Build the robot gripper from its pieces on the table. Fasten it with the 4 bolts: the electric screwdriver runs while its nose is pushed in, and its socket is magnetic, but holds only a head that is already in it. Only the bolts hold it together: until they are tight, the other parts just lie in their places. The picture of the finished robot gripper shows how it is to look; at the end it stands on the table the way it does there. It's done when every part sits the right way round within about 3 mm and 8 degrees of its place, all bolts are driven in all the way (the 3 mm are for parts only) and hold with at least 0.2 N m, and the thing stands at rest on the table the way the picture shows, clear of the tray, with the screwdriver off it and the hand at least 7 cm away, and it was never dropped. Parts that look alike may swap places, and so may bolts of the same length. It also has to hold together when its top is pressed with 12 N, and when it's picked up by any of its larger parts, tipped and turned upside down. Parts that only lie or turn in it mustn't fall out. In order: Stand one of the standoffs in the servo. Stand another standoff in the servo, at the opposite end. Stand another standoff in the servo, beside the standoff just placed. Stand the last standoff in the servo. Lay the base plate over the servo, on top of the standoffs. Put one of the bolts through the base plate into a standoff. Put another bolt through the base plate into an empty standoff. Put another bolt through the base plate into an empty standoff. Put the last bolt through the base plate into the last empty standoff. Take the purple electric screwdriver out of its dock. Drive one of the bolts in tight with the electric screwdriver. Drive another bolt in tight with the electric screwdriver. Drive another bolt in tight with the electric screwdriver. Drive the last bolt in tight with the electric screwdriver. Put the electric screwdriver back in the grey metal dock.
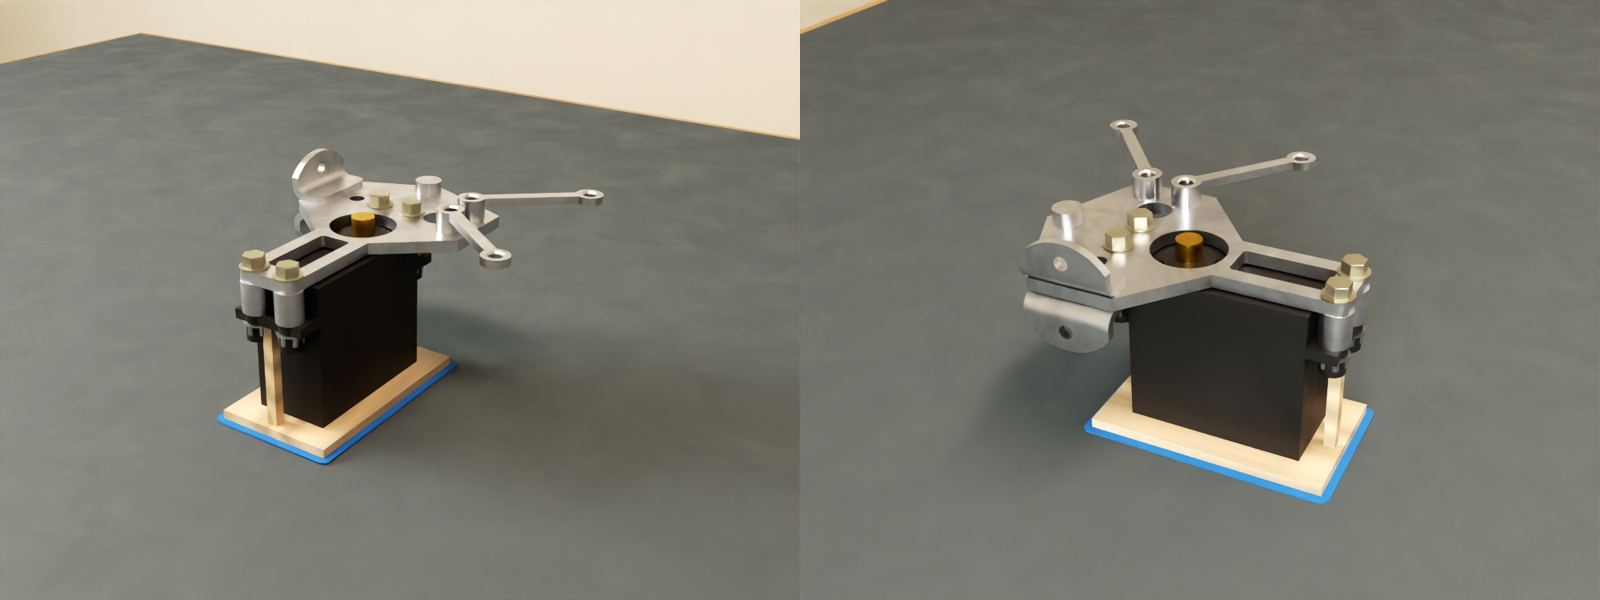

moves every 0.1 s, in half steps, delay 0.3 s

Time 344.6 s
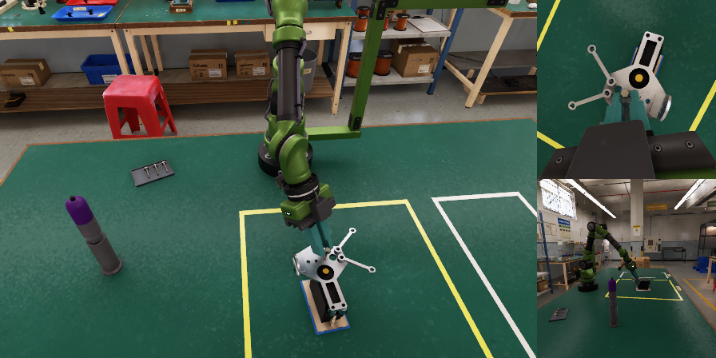C543 R530643349533588465425502434013e512542429

hold
hold
hold
hold
hold
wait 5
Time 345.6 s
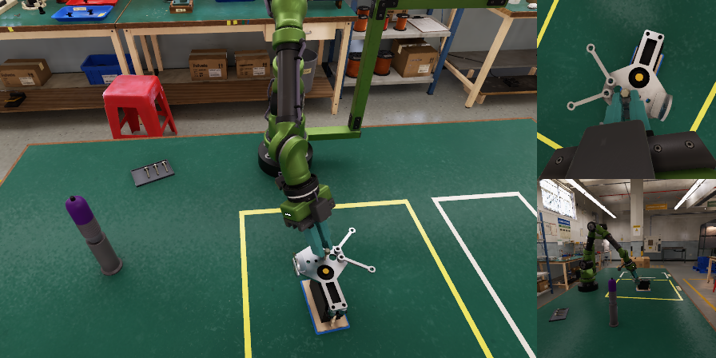C543 R530644349533588465425502434013e512542428

hold
hold
hold
R500502500
R500506500
R500508500500500500514
R500506500500500500505
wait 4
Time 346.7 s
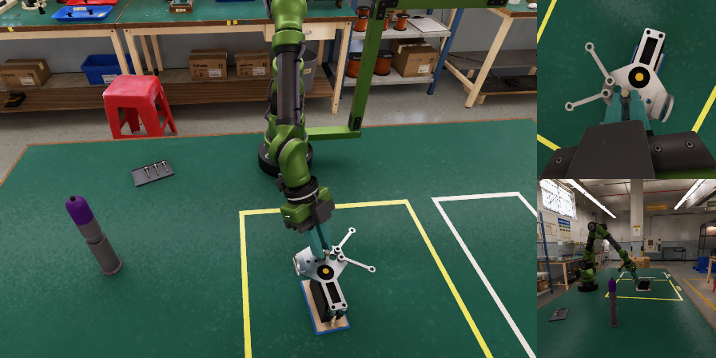C543 R530645349533588465425502434021e511543427

hold
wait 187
R500492500
R500478500
R488464500502506501500
R466458498503516502500
